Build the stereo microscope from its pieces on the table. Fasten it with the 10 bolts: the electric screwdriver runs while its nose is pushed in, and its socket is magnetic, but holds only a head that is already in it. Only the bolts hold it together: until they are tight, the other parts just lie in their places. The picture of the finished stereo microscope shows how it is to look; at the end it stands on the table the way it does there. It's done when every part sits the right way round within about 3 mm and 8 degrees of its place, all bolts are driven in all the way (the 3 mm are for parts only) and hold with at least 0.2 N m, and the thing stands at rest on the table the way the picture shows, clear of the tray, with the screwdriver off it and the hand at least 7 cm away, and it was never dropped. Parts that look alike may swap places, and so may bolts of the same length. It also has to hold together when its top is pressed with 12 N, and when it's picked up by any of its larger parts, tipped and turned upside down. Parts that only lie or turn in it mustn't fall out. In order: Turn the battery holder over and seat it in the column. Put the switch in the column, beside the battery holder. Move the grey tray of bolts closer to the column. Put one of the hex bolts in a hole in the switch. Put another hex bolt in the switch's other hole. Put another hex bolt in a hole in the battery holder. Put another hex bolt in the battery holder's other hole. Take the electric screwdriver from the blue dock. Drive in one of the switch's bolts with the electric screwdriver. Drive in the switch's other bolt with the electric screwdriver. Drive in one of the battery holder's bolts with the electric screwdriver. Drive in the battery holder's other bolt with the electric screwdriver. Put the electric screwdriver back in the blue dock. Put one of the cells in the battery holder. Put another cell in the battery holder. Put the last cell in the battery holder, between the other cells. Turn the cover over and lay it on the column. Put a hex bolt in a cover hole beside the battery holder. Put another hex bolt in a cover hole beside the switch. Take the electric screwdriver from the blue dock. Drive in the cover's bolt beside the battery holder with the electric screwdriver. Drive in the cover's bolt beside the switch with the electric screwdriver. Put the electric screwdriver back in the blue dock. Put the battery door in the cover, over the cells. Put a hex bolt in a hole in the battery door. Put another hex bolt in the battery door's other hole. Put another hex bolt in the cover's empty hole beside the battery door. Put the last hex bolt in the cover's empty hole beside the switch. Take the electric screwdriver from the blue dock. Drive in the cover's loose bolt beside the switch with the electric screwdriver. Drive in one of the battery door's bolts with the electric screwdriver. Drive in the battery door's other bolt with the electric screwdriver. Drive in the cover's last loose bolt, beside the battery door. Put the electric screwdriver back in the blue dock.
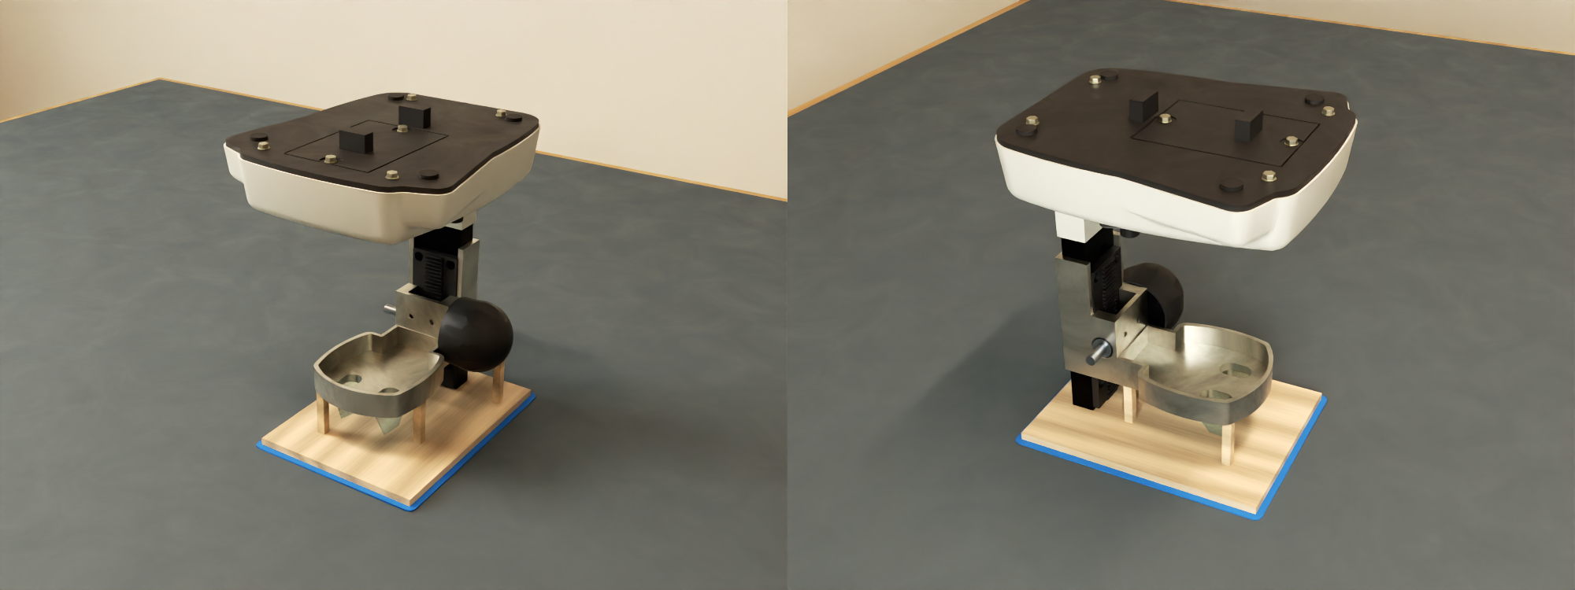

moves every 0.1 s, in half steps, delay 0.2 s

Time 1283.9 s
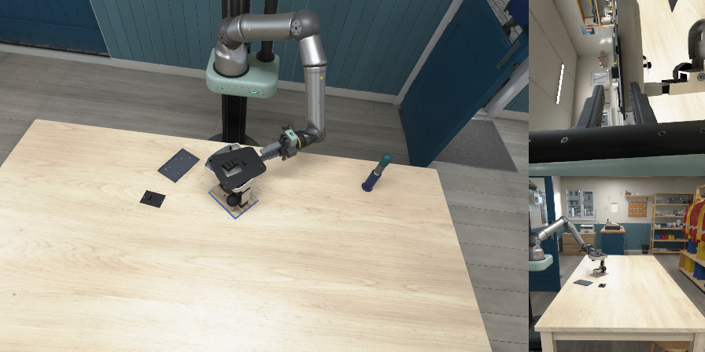C555 R516705413412503452501600504030e544629489

R501496502502500496500
R497486499508500486500
R496474498516500472496
R490460494524500458500
R483452491531502447500
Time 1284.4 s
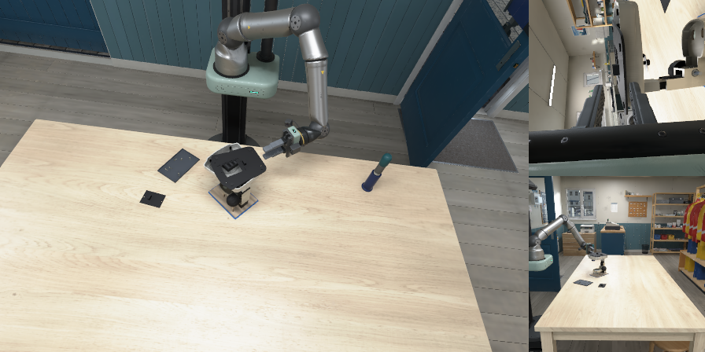C555 R518703414413512452509599508029e543626491

R477450488534502440500
R470454485535500437500
R465462481535500437500
R461468477535500437500
R458488476535500437500
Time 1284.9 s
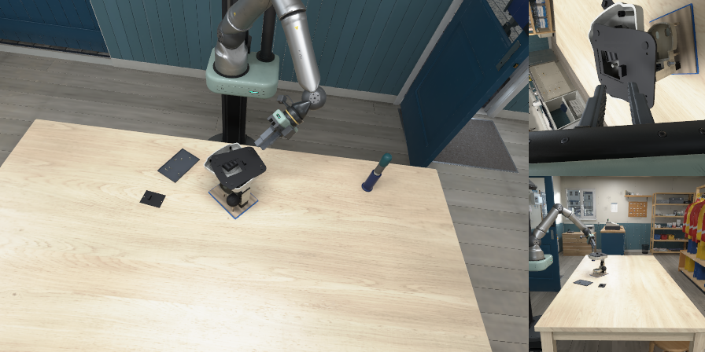C555 R510689410438572468561570538026e510597496

R459508478535500437500
R470530481534500440500
R482548490531500447500
R492548495523500461500
R497538499513502476500
